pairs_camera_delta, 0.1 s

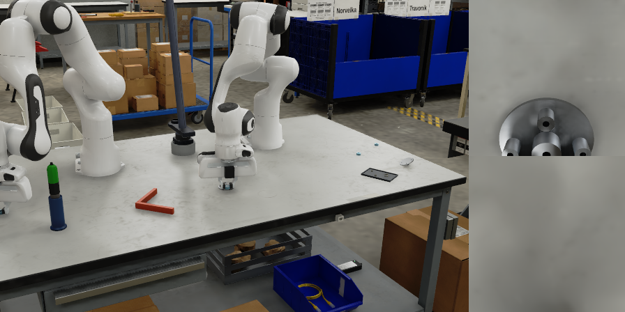R -732 168 1685, -1 94 34, -100 -3 5, 17. L -24 101 1878, -1 94 33, 99 -4 16, 17. Camera 749, 1 -94 -34

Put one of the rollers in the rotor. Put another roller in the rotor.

R: position x=+0 y=-1 z=+0 grip=-17 | L: position x=+0 y=+0 z=+0 rotation rx=+0.0 ry=+0.0 rz=+0.1 grip=+14
